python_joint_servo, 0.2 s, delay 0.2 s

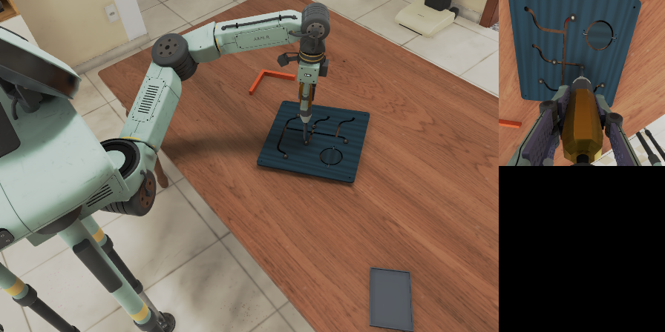R joints -41 110 85 80 -108 -104 7, 776 5 205, -7 8 -99, -75 -66 0, 33. Torso joints 603. Base. Camera 178 -699 1014, 31 57 -76, 80 -58 -11
arm.servo_j([-0.713, 1.920, 1.484, 1.392, -1.888, -1.817, 0.128])
arm.gripper.move(0.033)
torso.move(0.603)
base.move(0.000, 0.000, 0.000)

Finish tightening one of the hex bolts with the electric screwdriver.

arm.servo_j([-0.710, 1.912, 1.486, 1.398, -1.883, -1.811, 0.121])
arm.gripper.move(0.000)
